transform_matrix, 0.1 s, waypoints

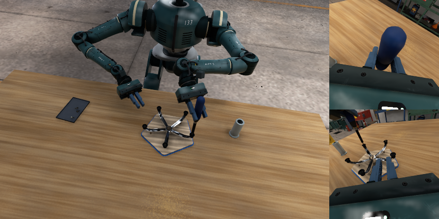R 520 -98 106, 71 67 -22, 69 -73 0, 13. L 624 158 202, 75 46 -47, 52 -85 0, 31. Base. Camera 1185 67 808, -68 -5 -73, -15 99 6
right matrix: 0.158 0.687 0.709 0.520 0.147 -0.727 0.671 -0.098 0.976 -0.002 -0.216 0.106; gripper: 0.013
left matrix: 0.405 0.520 0.752 0.624 0.243 -0.854 0.459 0.158 0.882 -0.003 -0.472 0.202; gripper: 0.031
base: 0.000 0.000 0.000

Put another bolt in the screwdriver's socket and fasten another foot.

right matrix: 0.156 0.678 0.718 0.519 0.143 -0.735 0.663 -0.098 0.977 0.000 -0.212 0.107
left matrix: 0.404 0.520 0.753 0.624 0.243 -0.854 0.459 0.158 0.882 -0.003 -0.472 0.198; gripper: 0.000
base: 0.000 -0.001 0.000
